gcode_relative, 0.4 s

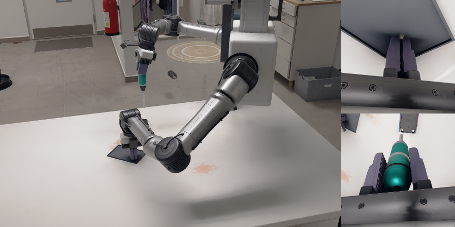R 474 -16 313, 25 10 -96, 36 -93 -1, 32. L 468 229 17, -3 9 -100, -92 -40 -1, 2. Base. Camera 62 1579 948, 16 -87 -46, -99 -17 -2

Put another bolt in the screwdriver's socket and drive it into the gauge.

T1 G91 G1 X0.0 Y0.0 Z0.0 A0.0 B0.0 C0.0 S0.0
T2 G91 G1 X-4.6 Y-9.0 Z24.2 A-0.1 B0.1 C-17.3 S0.1
